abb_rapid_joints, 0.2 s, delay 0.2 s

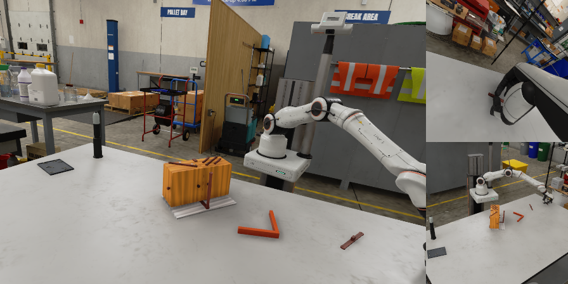R joints -52 60 53 -143 -41 148, 507 706 -1, 0 0 -100, 21 98 0, 0, tips 24 54 155, 26 77 157, 9 62 98, -14 58 88, -30 57 79. Torso joints 414. Base. Camera 1347 418 503, -81 -51 -30, -56 82 10
MoveAbsJ [-52.4,60.1,53.1,-142.9,-41.3,147.9], vmax, fine, tool0;
g_MoveTo 0.0;
Set_thumb [23.9,53.6,154.8];
Set_index [26.1,76.8,157.1];
Set_middle [9.4,61.8,98.4];
Set_ring [-14.4,57.8,87.7];
Set_little [-30.2,56.6,79.2];
Set_torso [414.1];
Set_base [0.0,0.0,0.0];

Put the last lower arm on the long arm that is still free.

MoveAbsJ [-52.4,59.5,53.3,-143.0,-41.5,148.1], vmax, fine, tool0;
Set_thumb [24.2,56.5,153.5];
Set_index [26.1,74.8,155.7];
Set_middle [9.3,61.8,98.2];
Set_ring [-14.4,58.8,86.7];
Set_little [-30.2,56.7,78.2];
Set_base [0.0,0.2,0.0];
